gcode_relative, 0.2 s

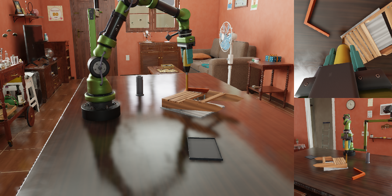R 438 174 207, 13 2 -99, 25 -97 1, 37. Camera 73 -1130 382, 11 96 -27, 99 -12 -2

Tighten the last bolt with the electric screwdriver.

G91 G1 X0.3 Y-0.4 Z-2.0 A0.0 B0.0 C0.0 S27.1
